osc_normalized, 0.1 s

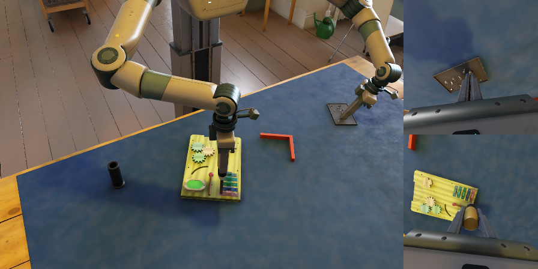R 624 -288 934, 1 0 -100, 90 -43 1, 34. L 525 407 779, -25 -26 -93, 71 -70 0, 2. Base. Camera 1206 -673 1736, -64 34 -69, 47 88 0

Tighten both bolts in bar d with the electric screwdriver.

[0.000, 0.000, 0.000, 0.000, 0.000, 0.000, 1.00, 0.000, 0.000, 0.000, 0.000, 0.000, 0.000, 1.00, 0.000, 0.000, 0.000]
